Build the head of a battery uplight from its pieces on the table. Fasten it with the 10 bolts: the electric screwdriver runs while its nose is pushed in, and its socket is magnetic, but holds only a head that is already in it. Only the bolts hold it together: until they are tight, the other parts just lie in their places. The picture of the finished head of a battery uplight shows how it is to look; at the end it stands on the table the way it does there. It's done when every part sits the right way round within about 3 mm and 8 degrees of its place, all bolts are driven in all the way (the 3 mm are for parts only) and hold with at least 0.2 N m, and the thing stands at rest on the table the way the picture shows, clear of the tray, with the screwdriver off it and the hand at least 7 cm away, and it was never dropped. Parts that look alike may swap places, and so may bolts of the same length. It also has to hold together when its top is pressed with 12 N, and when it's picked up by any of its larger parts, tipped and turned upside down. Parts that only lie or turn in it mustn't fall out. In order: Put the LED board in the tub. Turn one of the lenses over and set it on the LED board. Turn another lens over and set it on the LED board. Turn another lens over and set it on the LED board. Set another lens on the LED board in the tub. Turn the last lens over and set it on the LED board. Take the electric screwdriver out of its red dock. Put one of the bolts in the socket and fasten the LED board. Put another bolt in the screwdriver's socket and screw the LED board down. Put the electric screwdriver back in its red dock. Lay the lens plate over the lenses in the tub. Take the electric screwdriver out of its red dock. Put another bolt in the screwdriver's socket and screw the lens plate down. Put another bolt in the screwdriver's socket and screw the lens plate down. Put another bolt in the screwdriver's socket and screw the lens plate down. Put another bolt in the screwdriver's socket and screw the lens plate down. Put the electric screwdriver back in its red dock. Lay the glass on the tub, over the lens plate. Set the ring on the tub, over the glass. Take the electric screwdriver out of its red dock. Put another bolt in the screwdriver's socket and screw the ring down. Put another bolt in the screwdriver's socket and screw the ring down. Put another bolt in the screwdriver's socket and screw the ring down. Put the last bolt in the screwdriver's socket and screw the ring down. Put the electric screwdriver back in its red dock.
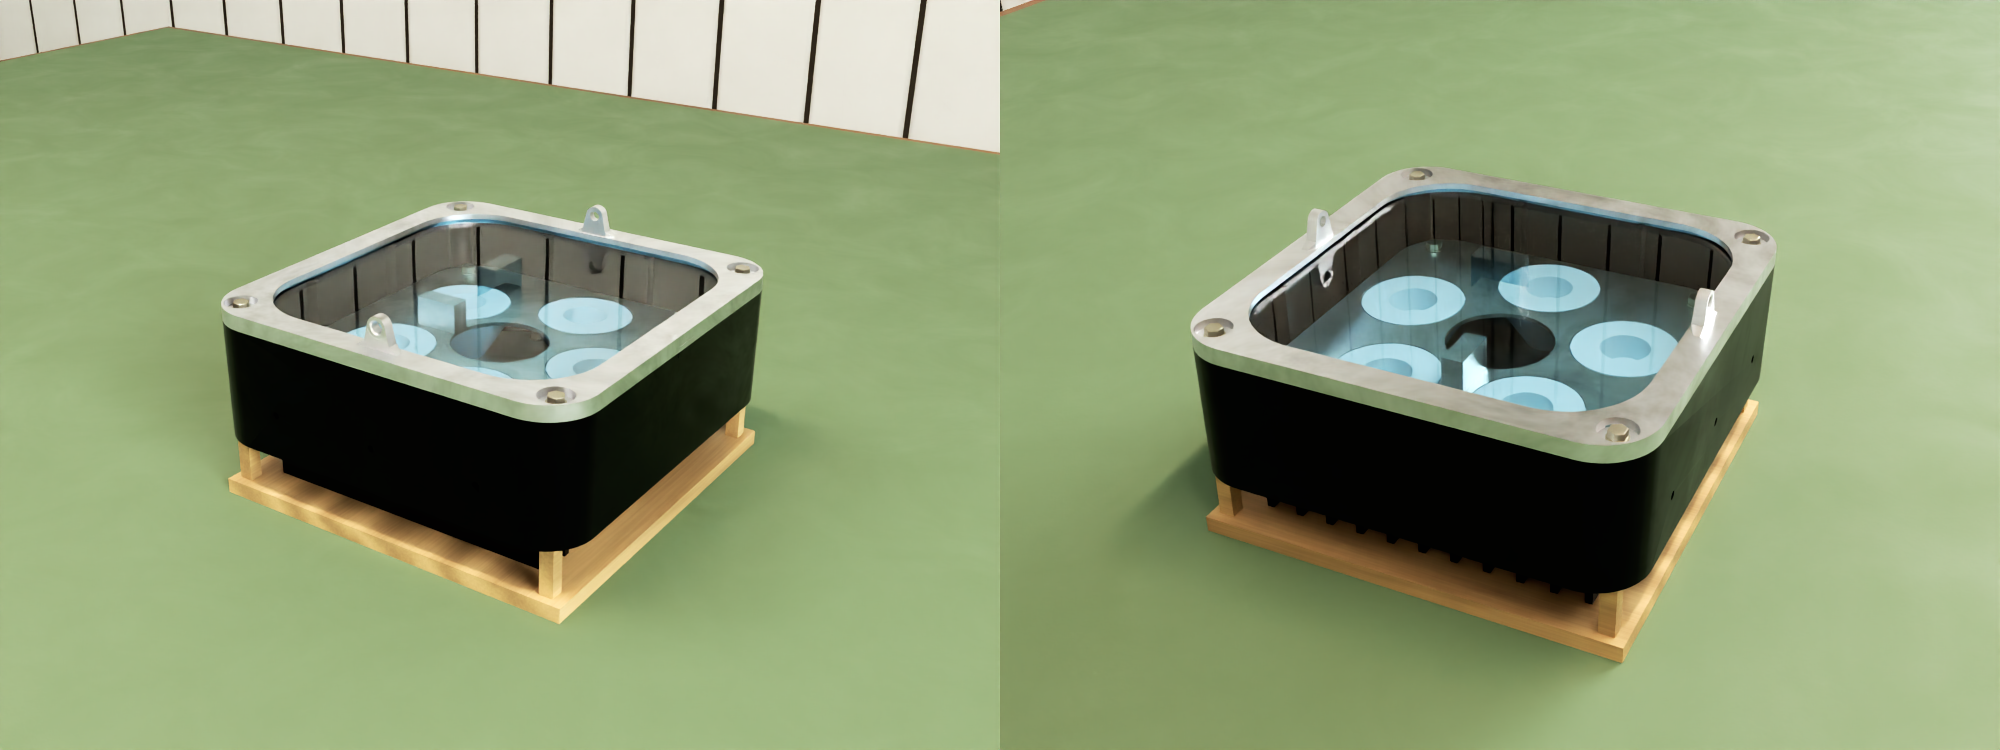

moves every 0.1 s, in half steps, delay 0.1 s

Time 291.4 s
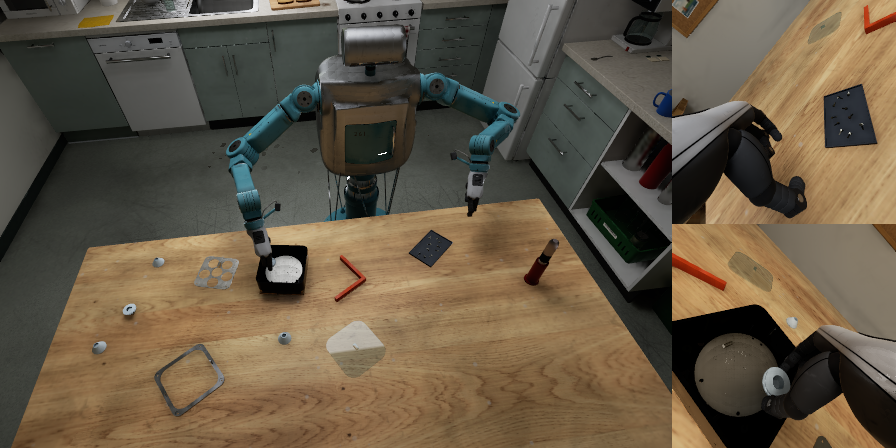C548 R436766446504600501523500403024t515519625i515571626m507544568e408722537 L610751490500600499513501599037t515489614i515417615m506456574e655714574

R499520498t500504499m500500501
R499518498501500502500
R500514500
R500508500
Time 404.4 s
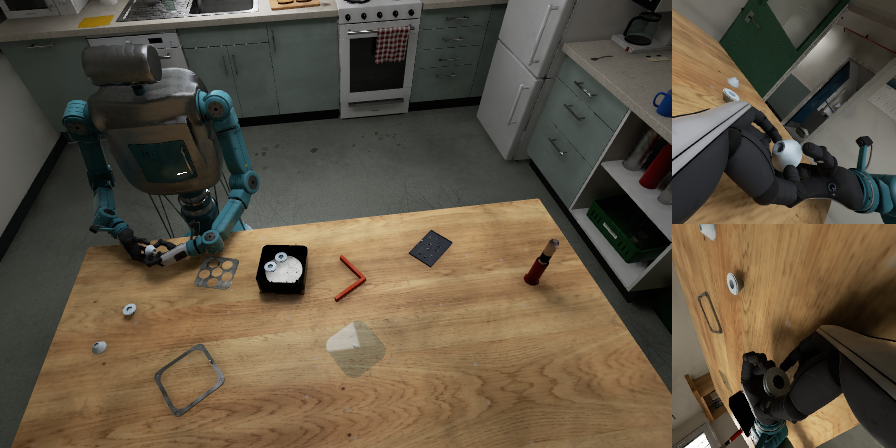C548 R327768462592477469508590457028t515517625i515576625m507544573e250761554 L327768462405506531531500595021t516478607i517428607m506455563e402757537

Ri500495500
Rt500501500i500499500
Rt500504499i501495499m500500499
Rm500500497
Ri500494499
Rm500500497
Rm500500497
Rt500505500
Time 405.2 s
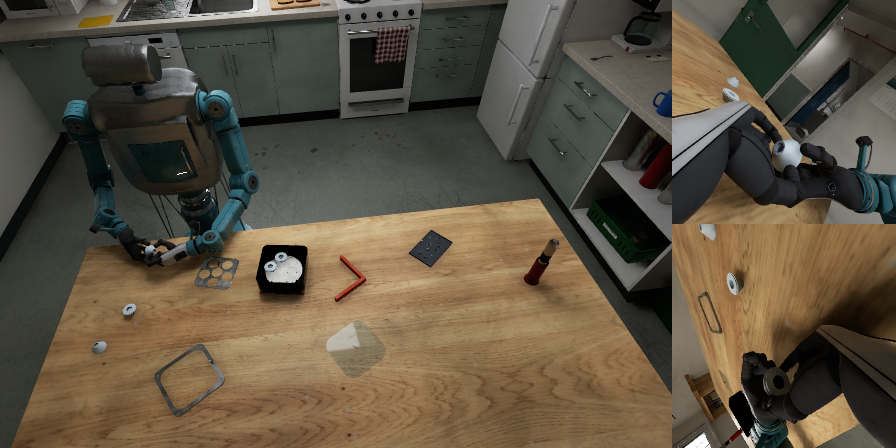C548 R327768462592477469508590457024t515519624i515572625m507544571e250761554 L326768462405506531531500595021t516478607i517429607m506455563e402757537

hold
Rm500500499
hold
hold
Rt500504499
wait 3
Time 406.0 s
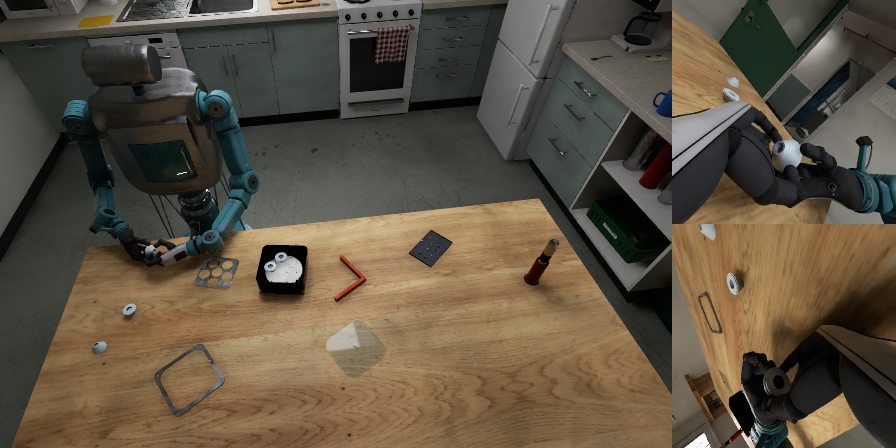C548 R327768462592477469508590457024t515519624i515572625m507544568e250761554 L327768462405506531531500595021t516478607i517429607m506455563e402757537

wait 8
Lt500494498i501506498
Lt500498500i500502500
Lt500501500i500499500
Lt500502500i500498500
Lt500502500i500498500
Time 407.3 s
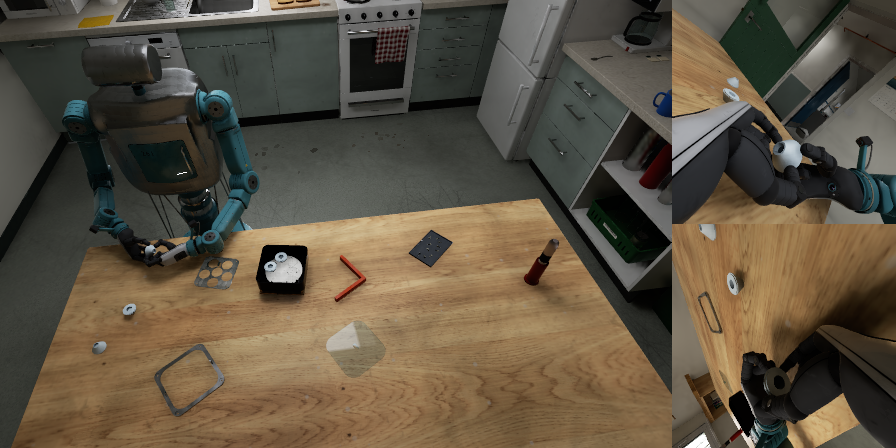C548 R327768462592477469508590457024t515519624i515572625m507544568e250761554 L327768462405506531531500595023t516479607i517428607m506455563e402757537

Lt500503500i500497500
Lt499507503i499493504m500501504
Lt498508506i498491508m500500506
Lt499506505m500500506
Lm500500506
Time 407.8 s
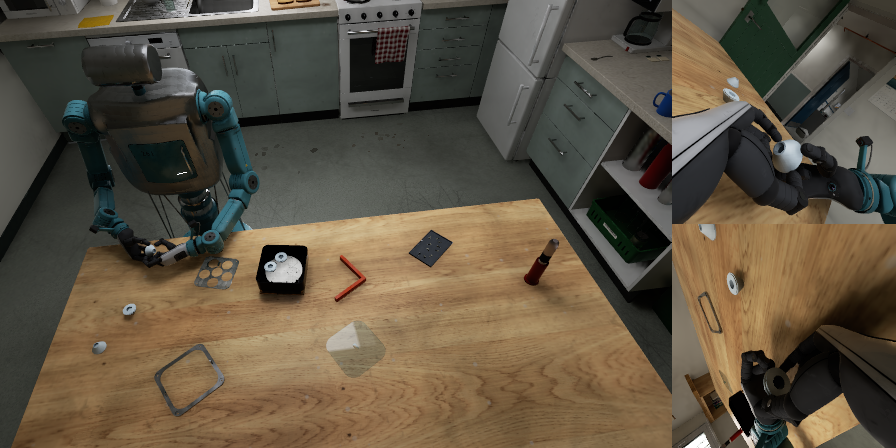C548 R327768462592477469508590457024t515519624i515572625m507544568e250761554 L327768462405506531531500595033t516486610i516420611m506456567e402757537

Lt499502502m500501505
Lt500501501m500501504
hold
Lm500500501
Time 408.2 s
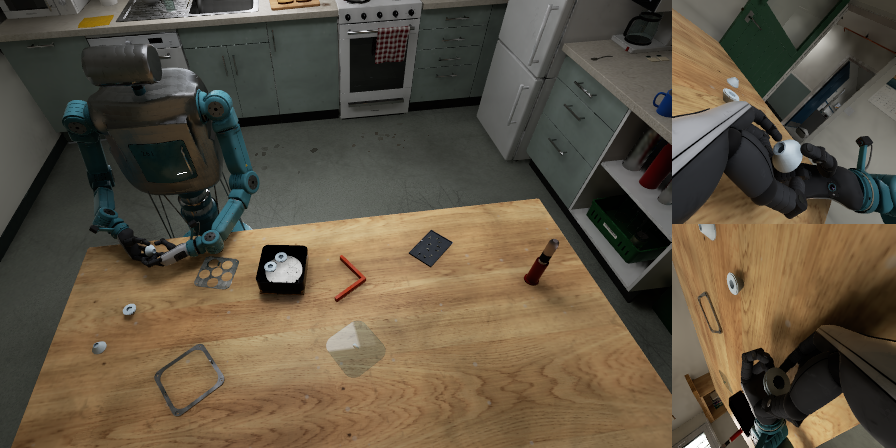C548 R327768462592477469508590457024t515519624i515572625m507544568e250761554 L327768462405506531531500595038t515489614i515417615m506457573e402757537

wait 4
Lm500500501
hold
L502500500m500499501
L507500498
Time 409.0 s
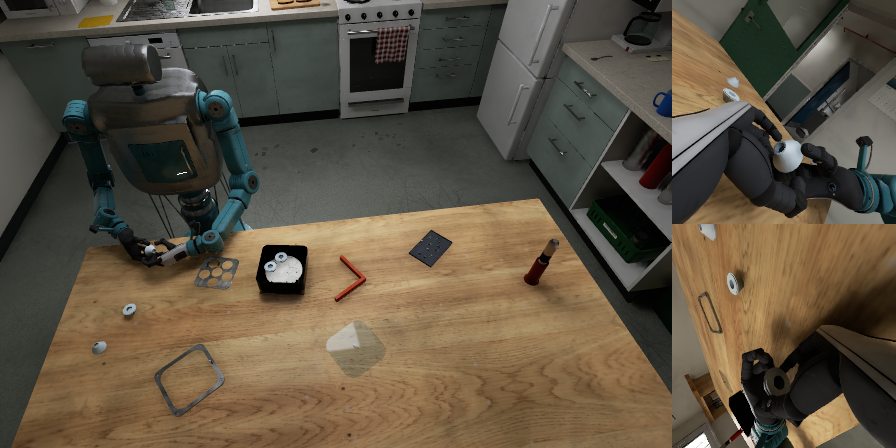C548 R327768462592477469508590457024t515519624i515572625m507544568e250761554 L327768462405506531531500595037t515489614i515417615m506457575e402757537

L516498494
L530498489m500500499
L538496487
L538488487
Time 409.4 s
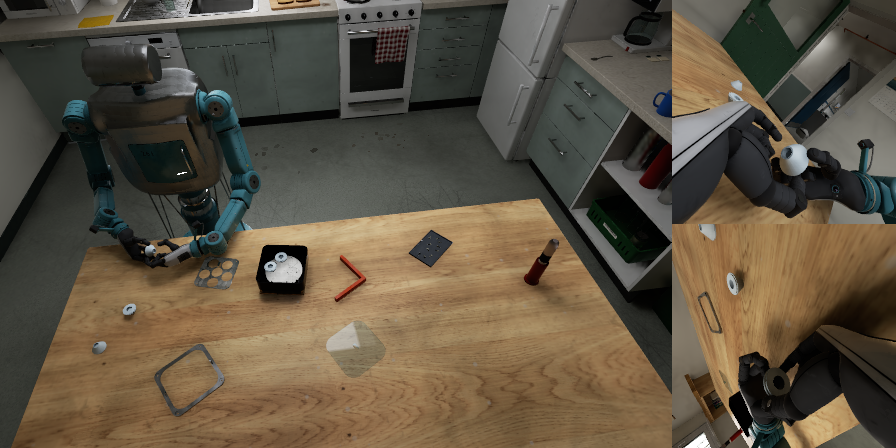C548 R327768462592477469508590457024t515519624i515572625m507544568e250761554 L331768460405506531531500595038t515489614i515417615m506456575e404757537

L534472490
L524446494499502498500
L523430498498500493500
L539438502495498480500
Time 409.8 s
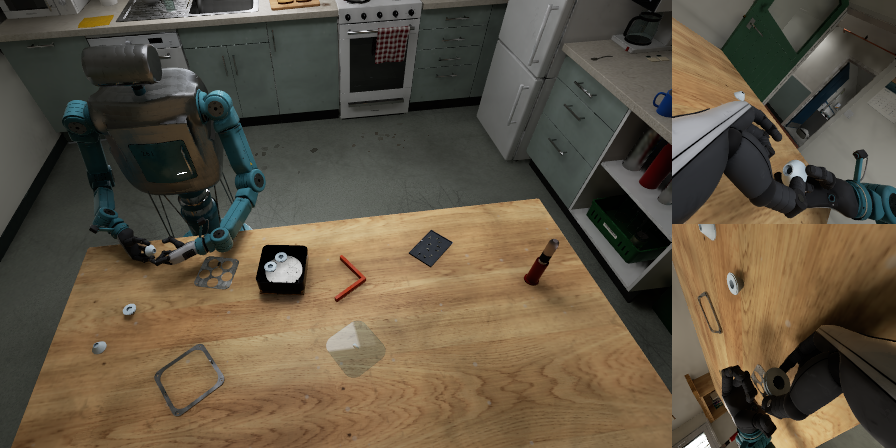C548 R327768462592477469508590457024t515519624i515572625m507544568e250761554 L338759458405507531531500595038t515489614i515417615m506456574e409755535

L559458505491496469500
L576474509486494457500
L587486514484494448500e599444515
L594490514485494445500
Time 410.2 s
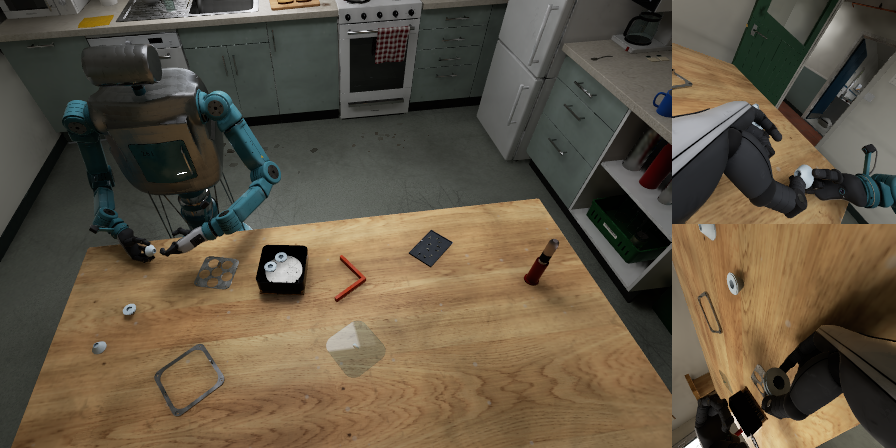C548 R327768462592477469509590457024t515519624i515572625m507544568e250761554 L352752460410535526527500596038t515489614i515417615m506456574e425748537

L594492512487494445500
L592492511487496445500
L592492511487496445500
L592492511489494446500
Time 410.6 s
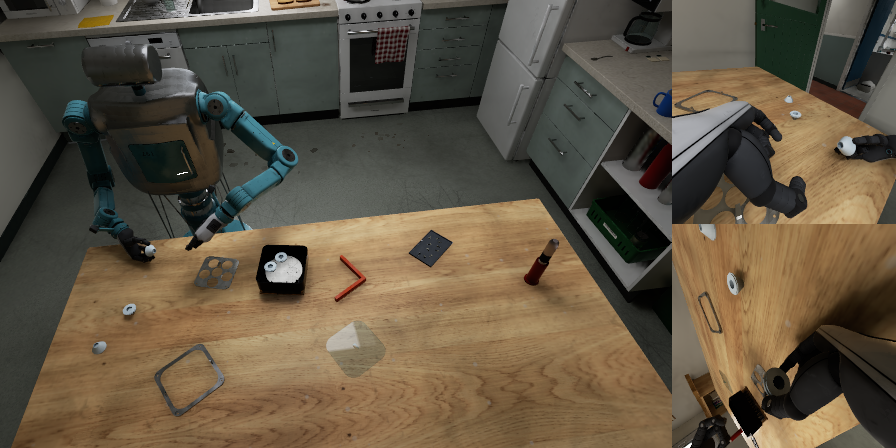C548 R327768462592477469509590457024t515519624i515572625m507544568e250761554 L373752462431571516523500597038t515489614i515417615m506456574e443734540

L592494513489494446500
L590492513490494444500
L585492514492494444500
L583496513491494446500
